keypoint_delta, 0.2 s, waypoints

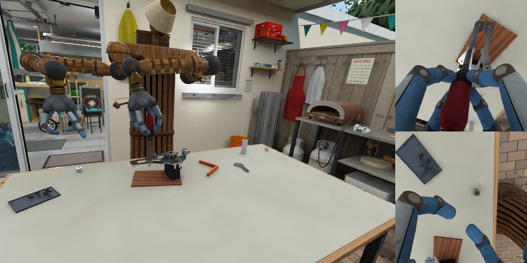R -607 301 874, 0 100 0, 43 0 90, 32, tips 0 -25 163, 146 0 157, 0 26 163, -146 0 158. L -205 257 871, 29 96 -4, -95 30 11, 32, tips 0 26 177, 25 0 177, -2 -26 176, -25 2 177. Base. Camera 540, 2 27 96, 100 -7 0

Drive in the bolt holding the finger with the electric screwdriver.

R500500501t500500500i500500500m500499500r500500500 L501486503515495499486504502t500478487i469500480m502531481r531498480 B500500500
